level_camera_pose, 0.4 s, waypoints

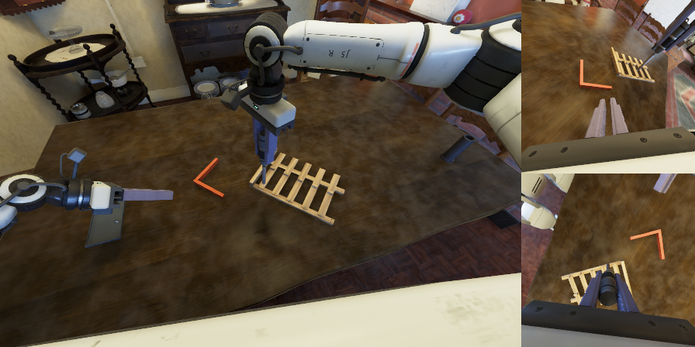R 10 376 350, 0 100 0, -60 0 80, 29. L -266 478 289, 69 62 36, 71 -53 -46, 12. Base. Head -7 53. Camera 602, 0 80 61, 100 0 0
R502594337500600500440500580029 L434620322569562536571447454012 B500500500 E500500

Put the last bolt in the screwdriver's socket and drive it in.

R512604339501600500440501580000 L421623321555578529582442501012
